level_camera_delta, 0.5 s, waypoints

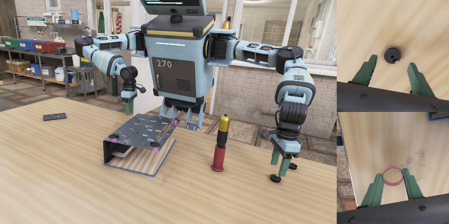R -188 409 1086, 0 100 0, -22 0 -98, 36. L 415 426 646, 1 100 0, 7 0 100, 58. Base. Camera 480, 2 35 94, 100 -5 0

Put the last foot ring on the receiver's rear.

R557413402500435500464 L500500500 B500500500
